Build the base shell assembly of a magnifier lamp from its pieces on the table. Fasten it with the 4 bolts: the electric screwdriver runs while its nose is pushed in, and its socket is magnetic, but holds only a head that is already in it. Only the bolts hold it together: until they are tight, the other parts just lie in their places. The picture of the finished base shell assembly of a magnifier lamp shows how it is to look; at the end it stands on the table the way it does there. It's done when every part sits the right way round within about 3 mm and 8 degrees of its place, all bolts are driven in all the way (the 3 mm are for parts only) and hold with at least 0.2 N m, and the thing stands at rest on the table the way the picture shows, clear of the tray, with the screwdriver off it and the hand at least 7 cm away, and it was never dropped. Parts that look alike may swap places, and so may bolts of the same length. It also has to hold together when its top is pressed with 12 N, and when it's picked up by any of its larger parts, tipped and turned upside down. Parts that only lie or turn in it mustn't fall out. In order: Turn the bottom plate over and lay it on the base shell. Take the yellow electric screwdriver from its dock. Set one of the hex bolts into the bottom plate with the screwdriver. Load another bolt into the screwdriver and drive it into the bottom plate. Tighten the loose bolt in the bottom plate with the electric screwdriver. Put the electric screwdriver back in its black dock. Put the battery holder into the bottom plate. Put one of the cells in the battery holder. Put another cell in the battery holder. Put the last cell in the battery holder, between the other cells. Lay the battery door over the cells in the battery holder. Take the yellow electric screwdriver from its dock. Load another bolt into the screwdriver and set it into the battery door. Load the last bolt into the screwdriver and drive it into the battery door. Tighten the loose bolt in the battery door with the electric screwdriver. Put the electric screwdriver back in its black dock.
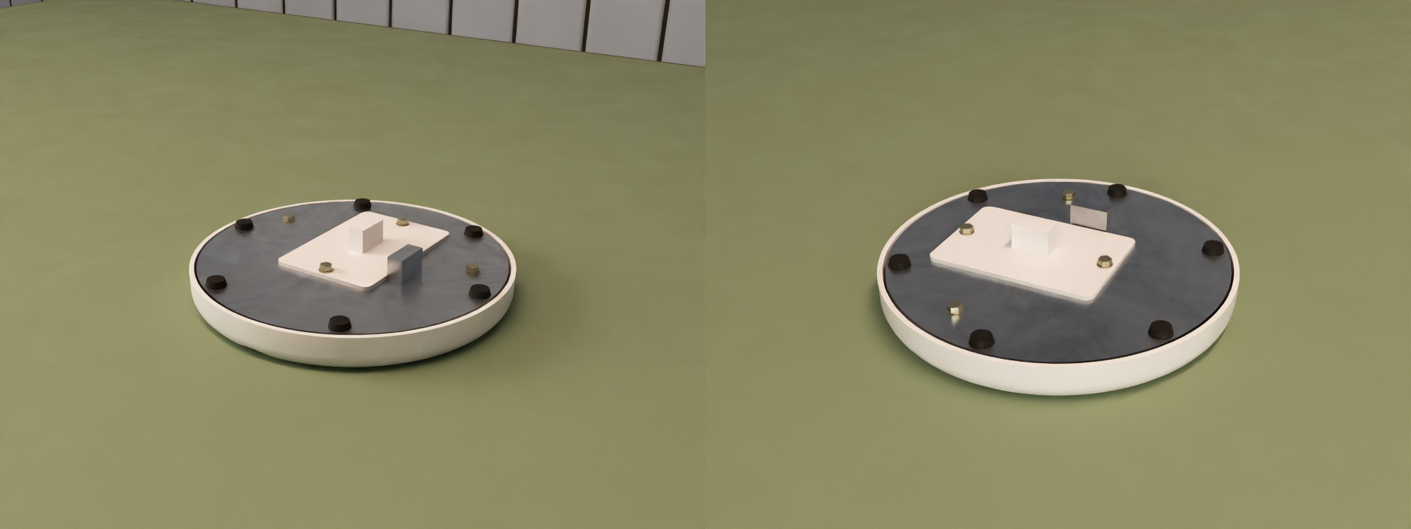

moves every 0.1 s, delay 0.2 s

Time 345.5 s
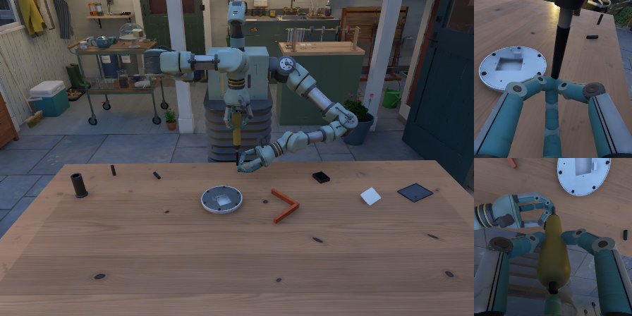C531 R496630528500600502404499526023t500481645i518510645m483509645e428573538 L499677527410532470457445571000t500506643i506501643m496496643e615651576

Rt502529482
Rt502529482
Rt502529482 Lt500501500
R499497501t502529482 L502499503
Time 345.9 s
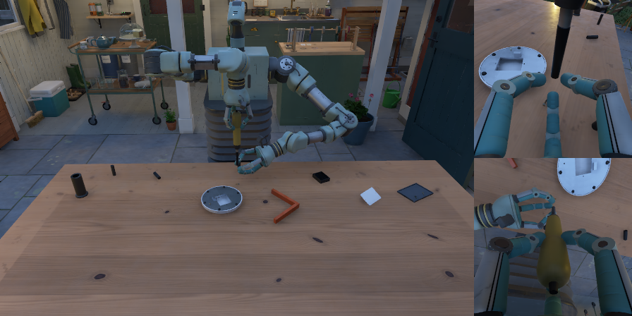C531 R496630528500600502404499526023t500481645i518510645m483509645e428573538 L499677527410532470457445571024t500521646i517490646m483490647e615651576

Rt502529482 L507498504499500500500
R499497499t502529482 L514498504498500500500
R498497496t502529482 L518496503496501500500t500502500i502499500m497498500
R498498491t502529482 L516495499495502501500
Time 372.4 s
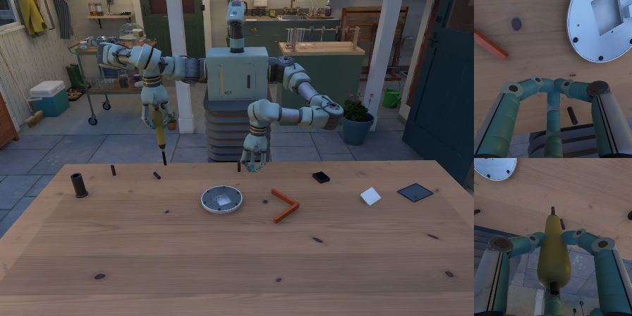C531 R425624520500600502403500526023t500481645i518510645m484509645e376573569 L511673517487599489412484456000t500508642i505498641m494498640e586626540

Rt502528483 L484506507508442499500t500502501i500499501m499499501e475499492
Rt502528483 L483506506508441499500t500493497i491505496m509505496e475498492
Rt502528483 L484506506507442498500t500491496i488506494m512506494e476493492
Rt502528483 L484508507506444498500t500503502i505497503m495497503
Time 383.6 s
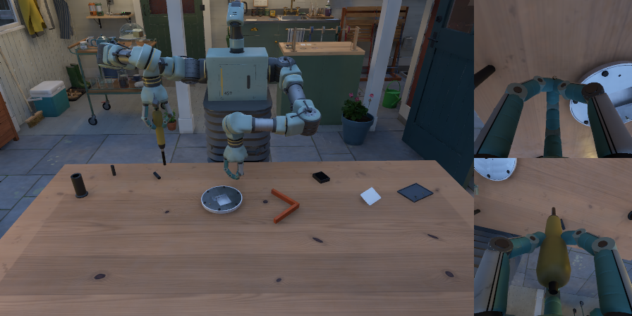C531 R425624520500600502403500526023t500481645i518510645m484509645e376573569 L495686524501600500548500412000t500505643i505499643m495497644e564629535

Rt502528483
Rt502528483
Rt502528483
Rt502528483
Rt502528483
Rt502528483
Rt502528483
Rt502528483
Rt502528483
Rt502528483
Rt503528483
Rt503528483
Rt503528483
Rt503528483
Rt503528483
Rt503528483
Rt503528483
Rt503528483
Rt503528483
Rt503528483
Rt503528482
Rt503528482
R503497502t503528483 L501497501
R509497502t503528483 L502494501
R519497503t503528483 L502490501500501501500
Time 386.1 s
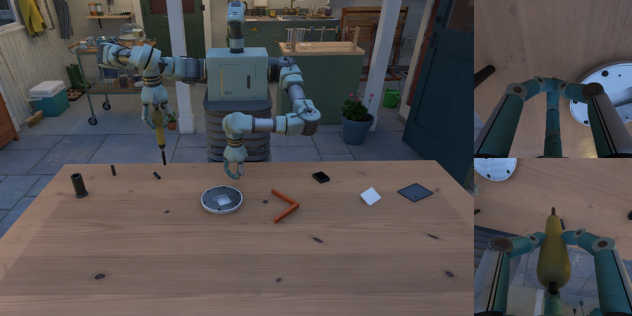C531 R425624520500600502403500526023t500481645i518510645m484509645e376573569 L495686524501600500547500412000t500505643i505499643m495497644e564629535

R533497504t503528483 L502484501499503502500
R547496506t503528483 L503481502498507504500
R559495508t503528483 L504481502497515506500
R567495510t503528483 L507485504495524510500
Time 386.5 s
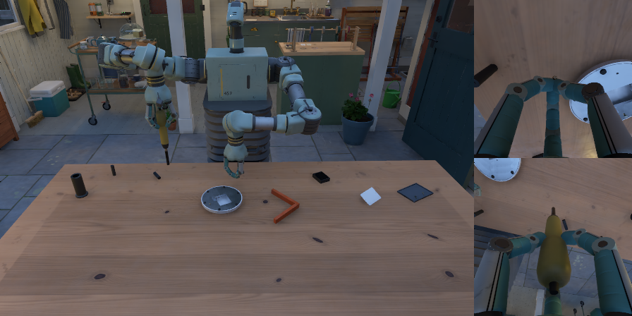C531 R430624520500600502403500526023t500481645i518510645m484509645e378573566 L496683524500600500547500412000t500505643i505499643m495497644e565627535

R571494510t503528483 L509490505492533513500
R573495509t503528483 L511495506488540516500
R574494509t503528483 L511498507485544516500
R574495508t503528483 L511498507482545516500
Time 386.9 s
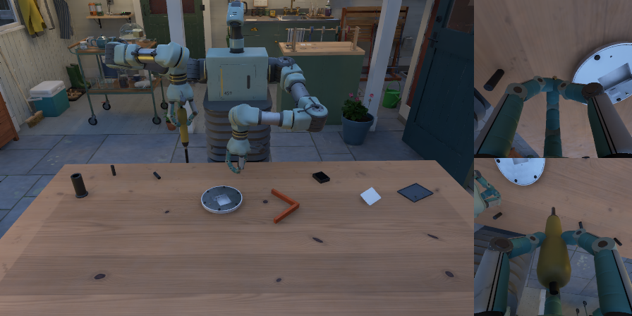C531 R450623522500600502403500526023t500481645i518510645m484509645e390570556 L497678524490599496525499403000t500505643i505499643m495497644e572625536

R573495509499500499500t503528483 L511499506479544516500
R570495509t503528483 L512499506477543515500
R563495509t503528483 L512499506474542514500
R553495507t503528483 L511499507472540513500
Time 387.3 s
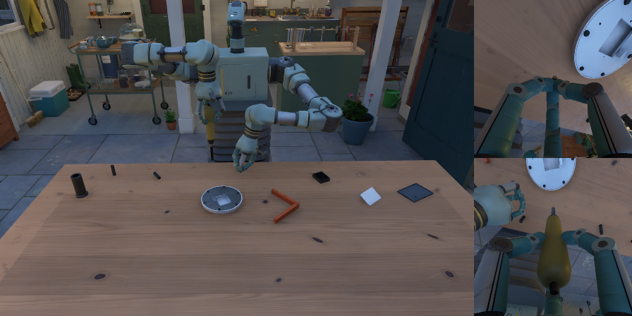C531 R474622525500600502403500525023t500481645i518510645m484509645e408568546 L500678526468594488477480405000t500505643i504499643m495497644e588629542

R538496505t503528483 L510499507470538512500
R524497503t503528483 L510500507469537511500
R511498502t503528483 L509500506466535510500
Rt503528483 L509500506464534510500
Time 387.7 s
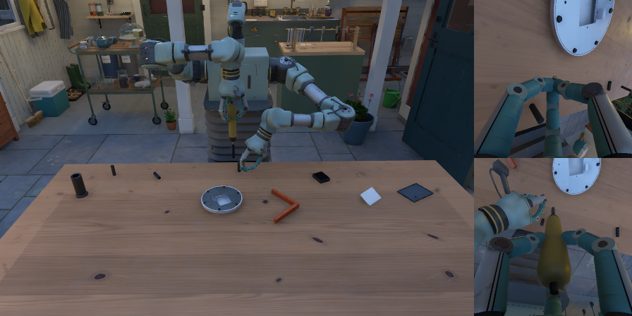C531 R494621527500600502403500525023t500481645i518510645m484509645e425567541 L503678527447582481443448436000t500505643i504499643m495497644e603633552

Rt503528483 L509500506461532509500
Rt503528483 L509500506459530509500e528500531
Rt503528483 L509500506457527508500
Rt503528483 L509500506456525508500
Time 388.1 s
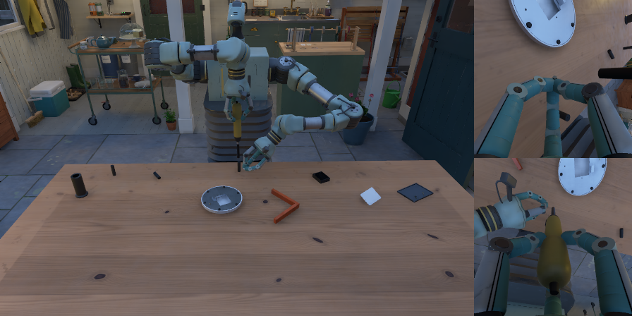C531 R497621527501600501403500526023t500481645i518510645m484509645e428567540 L506677529429567476434426487000t500505643i504499643m495497644e614635563

Rt503528483 L507500506457522507500
Rt503528483 L502499504461518506500
Rt503528483 L494499500468513505500
Rt503528483 L485498497477509503500
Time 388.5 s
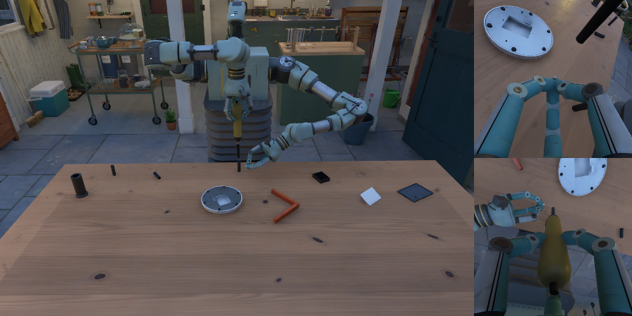C531 R497621527501600501403500525023t500481645i518510645m484509645e428567540 L509677530416546471446428543000t500505643i504499643m495497644e622635572

Rt503528483 L478498494487505502500
Rt503528483 L476498494
Rt503528483 L479499494
Rt503528483 L485499497499500500500
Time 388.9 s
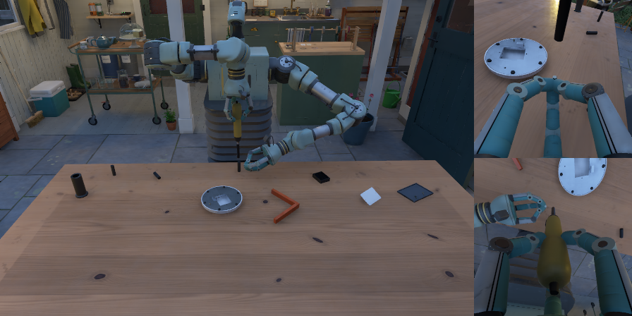C531 R497621527501600501403500525023t500481645i518510645m484509645e428567540 L505677530411533470456444570000t500505643i504499643m495497644e621639573

Rt503528483
Rt503528483
Rt503528483
Rt503528483
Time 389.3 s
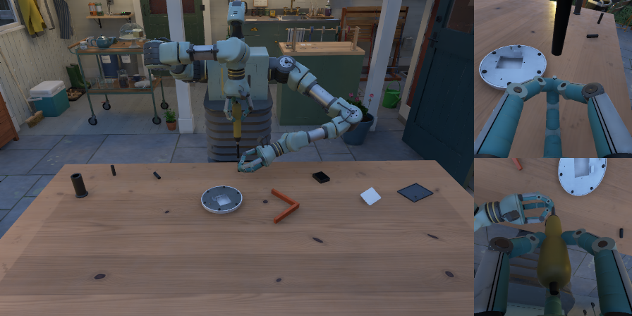C531 R497621527501600501403500525023t500481645i518510645m484509645e428567540 L500677528410532470456445571000t500505643i504499643m495497644e616642570

Rt503528483
Rt503528483
Rt503528483
Rt503528483
Rt503528483
Rt503528483
Rt503528483
Rt503528483
Rt503528483
Rt503528483
Rt503528483
Rt503528483
Rt503528483
Rt503528483
Rt503528483
Rt503528483
Rt503528483
Rt503528483
Rt503528483
Rt503528483
Rt503528483
Rt503528483
Rt503528483
Rt503528483
Rt503528483
Rt503528483
Rt503528483
Rt503528483
Rt503528483
Rt503528483
Rt503528483
Rt503528483
Rt503528483
Rt503528483
Rt503528483
Rt503528483
Rt503528483
Rt503528483
Rt503528483
Rt503528483
Rt503528483
Rt503528483m526484482
Rt503528483
Rt503528483
R499500502t503528483i466477471
R499504502t503528483
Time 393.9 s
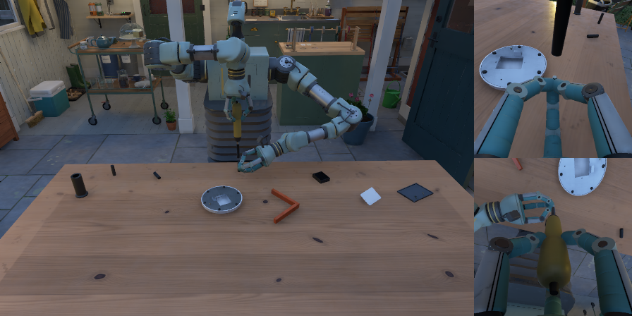C531 R497621527501600501403500525023t500481645i518510645m484509645e428567540 L500677528410532470456445571000t500505643i504499643m495497644e616643570

R498509502t503528483
R498513502t503528483i467476472
R498515502t502528483
R498515503t502528483m527485482
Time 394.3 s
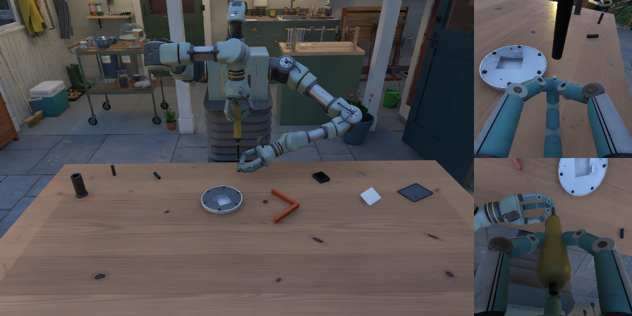C531 R497623527501600501403500525023t500481645i517511645m483509645e428568540 L500677528410532470456445571000t500505643i504499643m495497644e616643570

R498513502t502528483
R498511502t502528483
Rt502528483i468476472 L499498501
R499502502t502528483
